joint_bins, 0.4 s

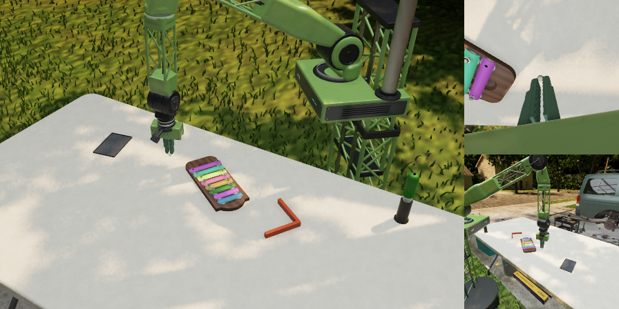R joints -8 57 122 -45 5 -17, 709 75 52, -3 -7 -100, 94 -35 0, 7. Torso joints 791. Base. Camera 732 1566 1123, -14 -80 -59, -99 17 1

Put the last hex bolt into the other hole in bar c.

132 127 145 99 85 109 0 128 128 128 128
